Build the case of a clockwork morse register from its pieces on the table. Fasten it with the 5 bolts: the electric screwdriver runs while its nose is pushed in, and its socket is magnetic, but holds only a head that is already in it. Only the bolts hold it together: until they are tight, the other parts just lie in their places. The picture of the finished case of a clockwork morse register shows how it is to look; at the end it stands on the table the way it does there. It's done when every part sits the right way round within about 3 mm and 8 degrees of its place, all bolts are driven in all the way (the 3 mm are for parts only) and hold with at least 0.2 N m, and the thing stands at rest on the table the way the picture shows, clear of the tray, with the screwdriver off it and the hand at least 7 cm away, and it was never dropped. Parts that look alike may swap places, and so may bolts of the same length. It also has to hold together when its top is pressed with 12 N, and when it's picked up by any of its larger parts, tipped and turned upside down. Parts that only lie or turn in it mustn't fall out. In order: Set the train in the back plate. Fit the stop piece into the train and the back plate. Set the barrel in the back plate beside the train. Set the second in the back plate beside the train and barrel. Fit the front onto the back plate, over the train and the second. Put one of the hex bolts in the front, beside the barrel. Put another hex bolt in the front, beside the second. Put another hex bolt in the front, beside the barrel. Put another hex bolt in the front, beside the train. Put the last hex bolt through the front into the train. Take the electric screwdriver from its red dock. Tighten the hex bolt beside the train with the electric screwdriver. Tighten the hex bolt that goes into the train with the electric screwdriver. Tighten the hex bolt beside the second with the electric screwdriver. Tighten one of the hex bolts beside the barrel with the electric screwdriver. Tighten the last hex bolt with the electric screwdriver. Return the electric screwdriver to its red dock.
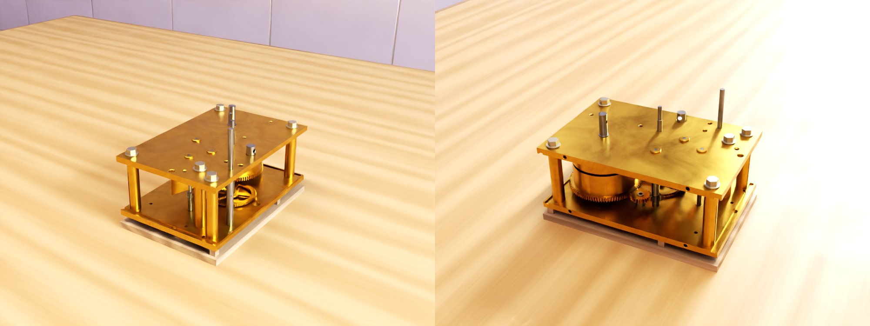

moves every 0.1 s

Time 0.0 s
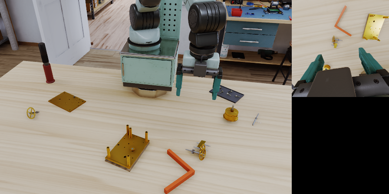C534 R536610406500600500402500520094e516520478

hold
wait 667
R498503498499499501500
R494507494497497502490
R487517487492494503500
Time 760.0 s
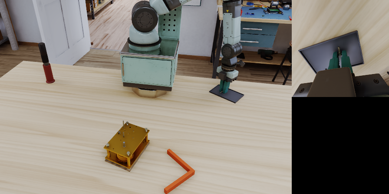C534 R600683523501600500438500579011e579547537

R500490500
R499488500
R499488500
R500490500
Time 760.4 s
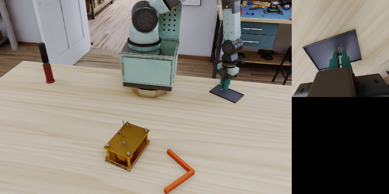C534 R600679523501600500438500579011e577543539

R501493500
hold
R500499500
hold
hold
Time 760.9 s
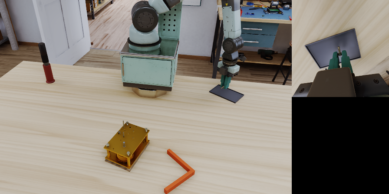C534 R600677523501600500438500579011e576542540

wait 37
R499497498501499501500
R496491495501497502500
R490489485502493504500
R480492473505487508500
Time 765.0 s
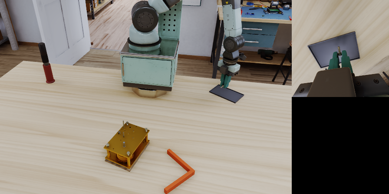C534 R598674520497600501434497575011e575540539

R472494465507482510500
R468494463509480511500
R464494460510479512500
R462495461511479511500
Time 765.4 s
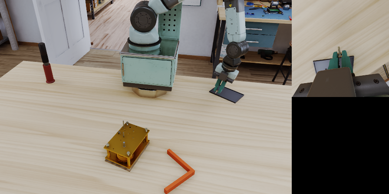C534 R584671504479597511417476551011e574540523

R462494462512480510500
R462494462513481509500
R461494463513481509500
R461494464514482509500
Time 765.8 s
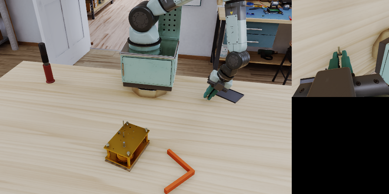C534 R567668487461590521411458518011e571543507

R460493464515482508500
R458494465516483508500
R458494467517484507500
R457492468517484507500
